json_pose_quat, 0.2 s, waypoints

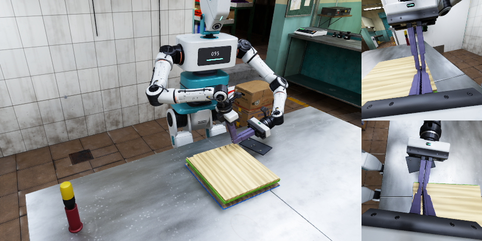R 484 -56 874, 0 37 -93, 100 -1 0, 6. L 484 -48 847, 0 -95 -31, -100 0 0, 3. Base. Camera 1407 -735 1555, -81 35 -47, 39 92 2
{"right": {"position": [0.484, -0.056, 0.874], "rotation": [0.134, -0.696, -0.692, -0.135], "gripper": 0.006}, "left": {"position": [0.484, -0.048, 0.847], "rotation": [0.416, 0.571, -0.573, 0.415], "gripper": 0.003}, "base": [0.000, 0.000, 0.000]}

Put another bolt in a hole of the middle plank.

{"right": {"rotation": [0.134, -0.696, -0.693, -0.135]}, "left": {"gripper": 0.009}}
